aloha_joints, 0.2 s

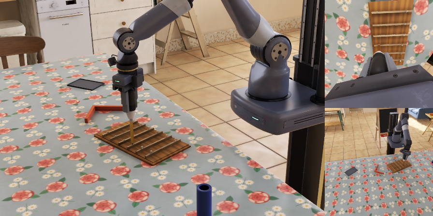R joints 7 45 74 0 61 51, 573 -64 160, 0 -1 -100, -85 -53 0, 36. Torso joints 499. Base. Camera 1099 1287 773, -39 -83 -40, -90 44 -3
[0.122, 0.788, 1.286, -0.004, 1.069, 0.892, 0.33, 0.499, 0.000, 0.000, 0.000]

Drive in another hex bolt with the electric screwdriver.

[0.122, 0.794, 1.290, -0.003, 1.059, 0.891, 0.00, 0.499, 0.000, 0.000, 0.000]
